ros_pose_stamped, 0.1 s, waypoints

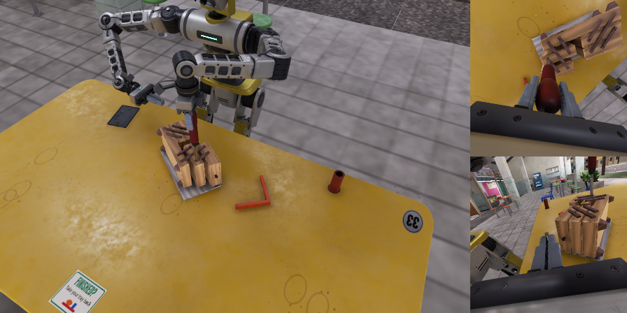R 315 -135 159, 0 99 -11, 100 0 0, 2. L 513 171 322, 0 0 -100, -94 -34 0, 34. Base. Camera 1148 668 1008, -60 -32 -73, -47 88 0
right_pose: {position: {x: 0.3151, y: -0.1353, z: 0.1591}, orientation: {x: -0.528, y: -0.527, z: -0.471, w: 0.471}}
right_gripper: {position: 0.0018}
left_pose: {position: {x: 0.5130, y: 0.1713, z: 0.3224}, orientation: {x: 0.818, y: -0.575, z: 0.002, w: 0.000}}
left_gripper: {position: 0.0345}
base: {forward: 0.0000, left: 0.0000, turn_left: 0.000}

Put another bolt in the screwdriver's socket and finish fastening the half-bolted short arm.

right_pose: {position: {x: 0.3147, y: -0.1352, z: 0.1601}, orientation: {x: -0.529, y: -0.529, z: -0.469, w: 0.469}}
right_gripper: {position: 0.0000}
left_pose: {position: {x: 0.5117, y: 0.1704, z: 0.3321}, orientation: {x: 0.821, y: -0.571, z: -0.001, w: 0.000}}
left_gripper: {position: 0.0003}
base: {forward: -0.0002, left: 0.0000, turn_left: 0.000}
